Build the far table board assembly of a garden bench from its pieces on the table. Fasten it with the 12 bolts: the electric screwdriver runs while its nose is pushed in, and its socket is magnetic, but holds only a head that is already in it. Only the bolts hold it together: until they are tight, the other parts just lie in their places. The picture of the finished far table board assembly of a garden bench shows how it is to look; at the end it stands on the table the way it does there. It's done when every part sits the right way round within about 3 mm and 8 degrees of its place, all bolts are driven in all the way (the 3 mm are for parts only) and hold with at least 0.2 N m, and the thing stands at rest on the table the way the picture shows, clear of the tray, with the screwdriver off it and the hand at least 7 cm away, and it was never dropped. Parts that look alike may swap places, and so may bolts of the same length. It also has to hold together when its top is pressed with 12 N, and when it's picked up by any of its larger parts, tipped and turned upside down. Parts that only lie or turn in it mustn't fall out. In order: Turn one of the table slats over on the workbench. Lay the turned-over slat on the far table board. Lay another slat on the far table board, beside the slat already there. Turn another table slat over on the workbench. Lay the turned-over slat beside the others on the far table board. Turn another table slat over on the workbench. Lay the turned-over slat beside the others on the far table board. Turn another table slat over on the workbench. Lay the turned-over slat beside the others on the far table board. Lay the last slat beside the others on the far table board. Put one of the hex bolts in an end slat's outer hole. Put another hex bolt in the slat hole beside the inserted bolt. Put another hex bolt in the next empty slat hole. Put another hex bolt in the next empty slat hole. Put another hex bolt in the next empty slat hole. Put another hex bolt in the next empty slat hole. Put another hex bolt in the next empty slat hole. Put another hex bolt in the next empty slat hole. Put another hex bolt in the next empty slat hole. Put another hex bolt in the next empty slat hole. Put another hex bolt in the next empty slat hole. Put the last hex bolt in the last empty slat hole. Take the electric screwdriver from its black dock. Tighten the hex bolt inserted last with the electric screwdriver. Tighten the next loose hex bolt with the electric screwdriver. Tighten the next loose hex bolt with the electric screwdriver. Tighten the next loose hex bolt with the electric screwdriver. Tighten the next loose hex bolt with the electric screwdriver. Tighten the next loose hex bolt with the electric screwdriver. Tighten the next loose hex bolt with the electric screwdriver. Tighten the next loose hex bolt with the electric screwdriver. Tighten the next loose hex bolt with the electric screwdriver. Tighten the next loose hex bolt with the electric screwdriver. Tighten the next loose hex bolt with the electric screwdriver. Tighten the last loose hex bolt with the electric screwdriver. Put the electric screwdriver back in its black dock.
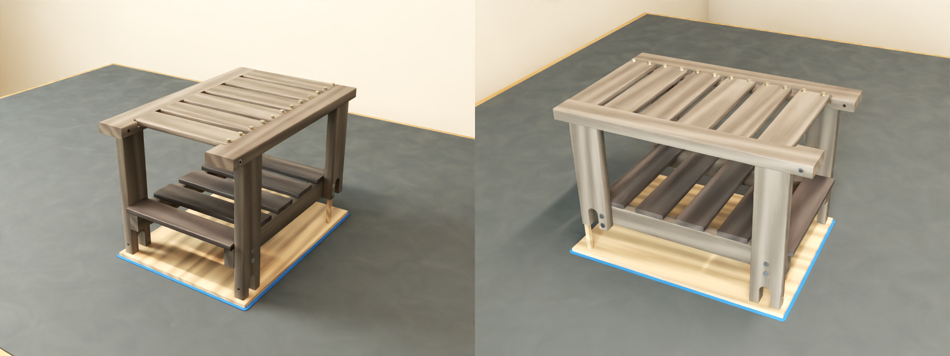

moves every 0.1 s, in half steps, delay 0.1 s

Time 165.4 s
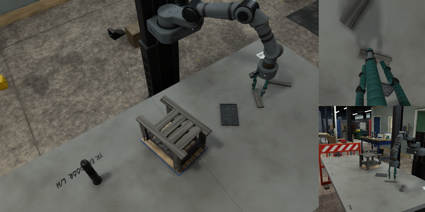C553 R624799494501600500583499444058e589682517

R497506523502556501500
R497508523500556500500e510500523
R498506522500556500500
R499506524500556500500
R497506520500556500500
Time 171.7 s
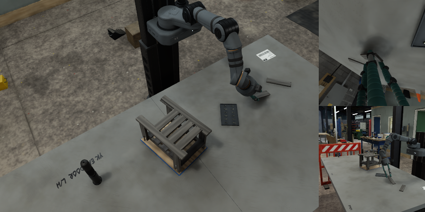C553 R615799482546585526426553458046e566688495

R498528499482500529500
R500522500486500525500
R502518501488500519500
R502514501491500515500
R500510500494500511500
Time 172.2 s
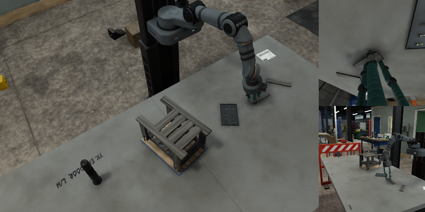C553 R615805482526596514417529453045e575688501

R500506500495498506500
R500504500
hold
hold
hold
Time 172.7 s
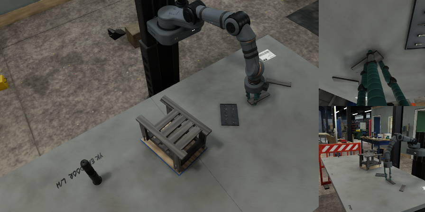C553 R615807482521597511416524452045e577689502

hold
R500502500500500500515
R500502500500500500509
hold
hold
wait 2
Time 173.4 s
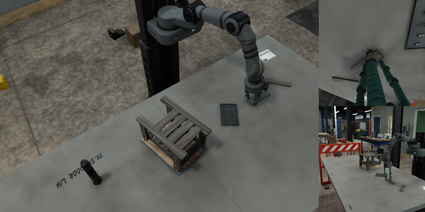C553 R615807482521597512416524452054e577689502

R500496500500502500504
R500488500
R500480500502506501500
R502474501504518505500
R506474505505536509500
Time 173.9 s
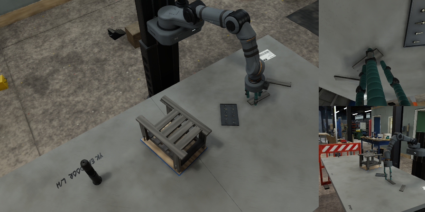C553 R615803482521597511412524458058e576685503

R510476510505554514500
R511480511505566516514
R510482510505570516500
R510486510505572516500
R511486509503574515500
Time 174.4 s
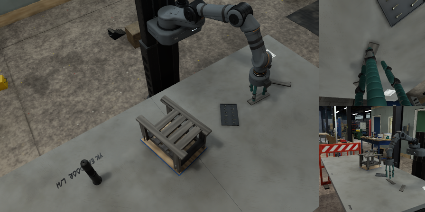C553 R617797485512599506402511515073e581682510

R513486510502574514500
R511488511500574513500
R511492511499572512500
R513496510497570513500
R509502507497560510500
